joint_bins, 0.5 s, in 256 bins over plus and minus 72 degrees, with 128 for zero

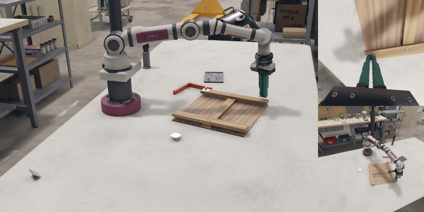R joints -12 75 27 -19 86 -77, 579 155 824, 6 13 -99, -89 46 0, 7. Camera 624 -1317 1419, -30 86 -41, 95 31 -4

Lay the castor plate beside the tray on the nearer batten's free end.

128 131 127 129 125 129 0
